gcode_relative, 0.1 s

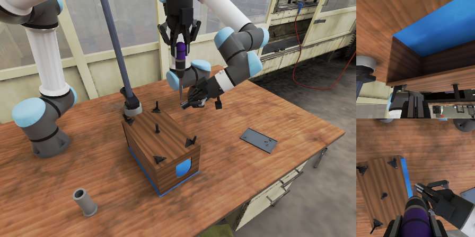R 350 114 1199, 0 1 -100, 10 100 1, 34. L 362 136 981, -40 -70 -60, 87 -50 0, 2. Camera 861 -183 1394, -67 38 -64, 50 87 -2

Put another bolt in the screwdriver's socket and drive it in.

T1 G91 G1 X0.1 Y-0.1 Z-3.4 A0.1 B0.0 C3.6 S23.8
T2 G91 G1 X0.0 Y0.0 Z0.0 A0.0 B0.0 C0.0 S0.0
